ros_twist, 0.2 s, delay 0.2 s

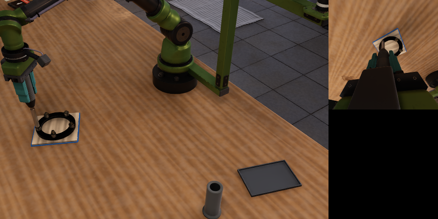R 525 -4 158, 1 0 -100, -71 -71 0, 34. Camera 685 932 802, -44 -64 -63, -83 56 0

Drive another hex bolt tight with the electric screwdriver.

twist: {linear: {x: -0.003, y: 0.000, z: -0.003}, angular: {x: 0.00, y: 0.00, z: 0.00}}
gripper: {position: 0.000}
